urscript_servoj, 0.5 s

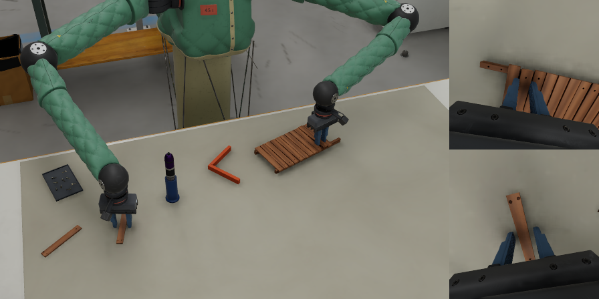R joints 88 59 -107 82 -89 71 41, 838 -533 13, 0 0 -100, -30 -95 0, 36. L joints 78 54 -95 117 74 -80 -98, 673 236 36, 5 2 -100, 30 -95 0, 20. Torso joints 621. Base. Camera 1988 -552 1357, -70 22 -68, 29 96 1
servoj([1.5313, 1.0252, -1.8599, 1.4363, -1.5497, 1.2438, 0.7168]) # right
rq_move(172) # right
servoj([1.3673, 0.9476, -1.6496, 2.0485, 1.2884, -1.3993, -1.7067]) # left
rq_move(208) # left
set_torso([0.621])
set_base([0.000, 0.000, 0.0000])

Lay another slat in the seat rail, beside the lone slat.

servoj([1.5309, 1.0257, -1.8592, 1.4359, -1.5489, 1.2437, 0.7156]) # right
rq_move(221) # right
servoj([1.3643, 0.9493, -1.6482, 2.0496, 1.2870, -1.3923, -1.7085]) # left
rq_move(174) # left
set_base([0.000, 0.000, 0.0001])
